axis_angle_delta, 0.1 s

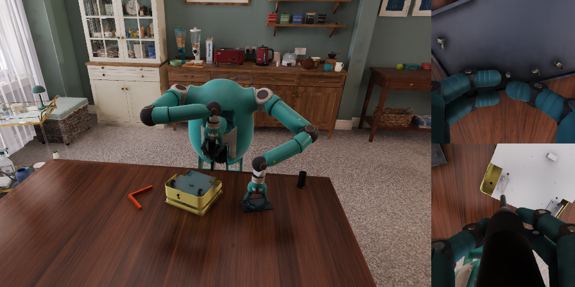R 330 -16 235, -1 -3 -100, 9 -100 3, 22, tips 0 -20 146, 12 21 146, -12 17 147. L 451 206 11, 14 -2 -99, 7 100 -1, 5, tips 0 12 129, 12 -10 131, -12 -10 131. Base. Camera 1551 108 922, -89 -8 -46, -9 100 1

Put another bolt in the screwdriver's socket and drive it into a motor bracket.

right position: 0.0 0.0 0.1; gripper: 0.6; thumb: 0.0 3.1 -1.6; index: 0.0 -2.9 -1.5; middle: 0.0 -2.1 -0.9
left position: -0.1 0.0 -0.5; rotation: 0.57 0.49 -0.66 0.1; gripper: 0.5; thumb: 0.0 0.0 0.0; index: 0.0 0.0 0.0; middle: 0.0 0.1 0.0
base: 0.0 0.0 0.0
